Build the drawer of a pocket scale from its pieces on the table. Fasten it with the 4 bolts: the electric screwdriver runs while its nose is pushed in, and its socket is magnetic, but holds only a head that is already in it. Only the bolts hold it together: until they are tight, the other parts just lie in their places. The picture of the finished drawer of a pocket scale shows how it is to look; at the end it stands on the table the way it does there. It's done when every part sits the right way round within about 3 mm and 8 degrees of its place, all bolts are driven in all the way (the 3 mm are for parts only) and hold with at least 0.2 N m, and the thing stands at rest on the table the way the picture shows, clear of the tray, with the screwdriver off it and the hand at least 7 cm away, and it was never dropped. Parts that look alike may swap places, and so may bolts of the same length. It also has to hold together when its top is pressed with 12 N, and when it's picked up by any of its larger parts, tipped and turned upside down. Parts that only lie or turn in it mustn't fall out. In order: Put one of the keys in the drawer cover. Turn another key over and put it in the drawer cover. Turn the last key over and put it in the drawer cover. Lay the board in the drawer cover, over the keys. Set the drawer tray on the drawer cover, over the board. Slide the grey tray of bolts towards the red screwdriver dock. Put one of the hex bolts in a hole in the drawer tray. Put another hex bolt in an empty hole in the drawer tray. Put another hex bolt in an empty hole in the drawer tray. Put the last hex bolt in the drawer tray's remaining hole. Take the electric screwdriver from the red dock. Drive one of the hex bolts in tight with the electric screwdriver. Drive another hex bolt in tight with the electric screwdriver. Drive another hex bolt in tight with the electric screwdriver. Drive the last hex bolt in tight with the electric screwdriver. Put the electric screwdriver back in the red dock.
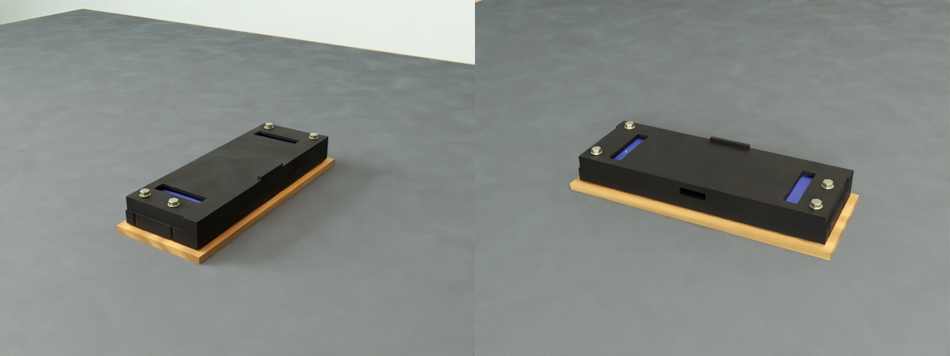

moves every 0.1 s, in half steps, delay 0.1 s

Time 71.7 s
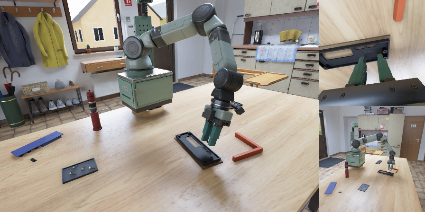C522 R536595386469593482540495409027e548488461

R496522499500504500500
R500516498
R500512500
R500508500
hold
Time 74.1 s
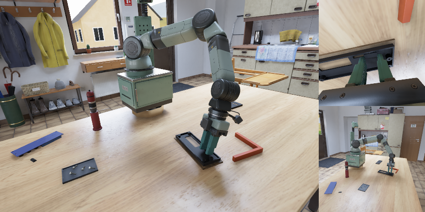C522 R535603386471594483537494407027e547493457

R500502500502500500500
hold
hold
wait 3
R500500500500500500504
hold
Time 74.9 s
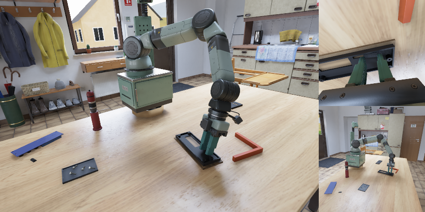C522 R535603386472594484537495407027e547493456

hold
hold
hold
R501498496
hold
hold
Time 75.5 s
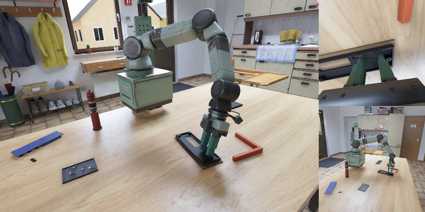C522 R535603386472594484537495407031e547493456

R500502500
hold
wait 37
R500498500
R498482499
R496460499
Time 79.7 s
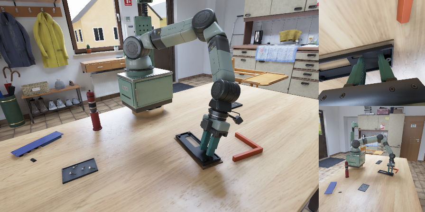C522 R535603385472594484537495407031e547494456

R472450496
R441456494500500500510
R411472491
R403488491
R395498491
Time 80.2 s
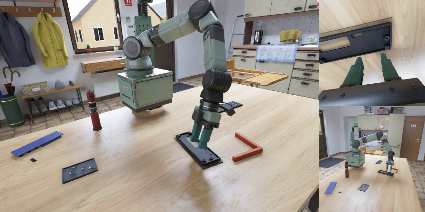C522 R524593384472595483537495407041e543483454

R393502491
R397500492
R397500492
R395500491499496502500
R393500493499494504500
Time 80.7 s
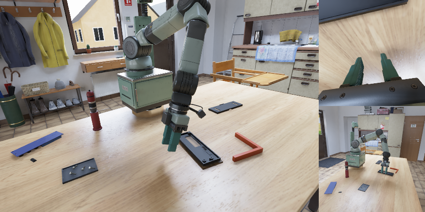C522 R497593381472594484537495407041e530476441

R396500494499494504500
R394500495498492507500
R396500496498490507500
R399498498498488509500
R397496498496488509500
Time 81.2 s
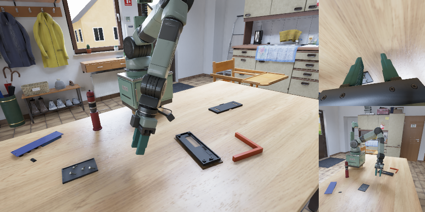C522 R470593379469593480544495410041e512471429

R395498501496486509500
R395500501497484511500
R395500501495484512500
R396500505495484512500
R397498508494484510500
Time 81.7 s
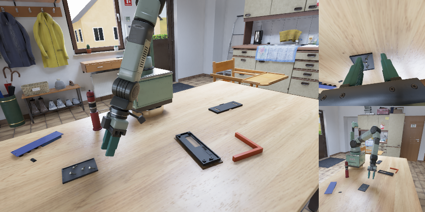C522 R443593378464589472556497417041e490468420

R398498510494482510500
R398498510494482510500
R398498512494484510500
R397500515492484510500
R397500517492484510500
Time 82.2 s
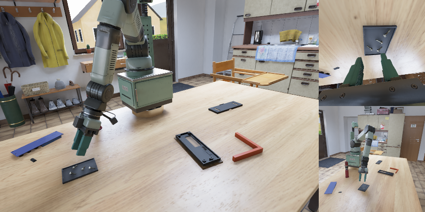C522 R416593380461584462568498427041e465467417

R399500518492484508500
R400498520492484508500
R396498521492484508500
R400498520492486508500
R398498521492486508500
